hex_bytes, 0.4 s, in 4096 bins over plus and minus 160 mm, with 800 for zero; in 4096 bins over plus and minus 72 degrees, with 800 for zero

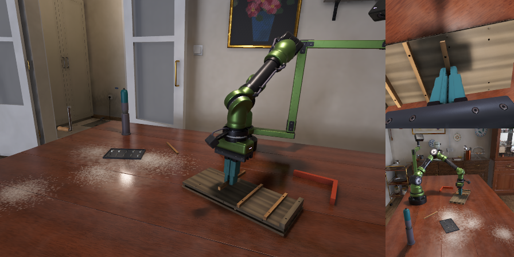R 120 321 609, -1 100 1, -76 -1 65, 6. Camera 371, 1 27 96, 100 -3 0

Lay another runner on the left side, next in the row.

8488488AC800800800F60
